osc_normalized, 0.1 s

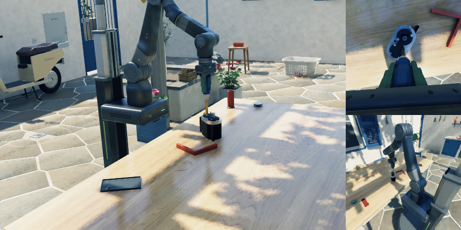R 525 -91 993, 0 0 -100, -10 -100 0, 30. Base. Camera 1391 -1759 1441, -51 81 -29, 85 52 -5

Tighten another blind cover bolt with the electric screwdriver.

[0.000, 0.000, 0.000, 0.000, 0.000, 0.000, 0.63, 0.000, 0.000, 0.000]
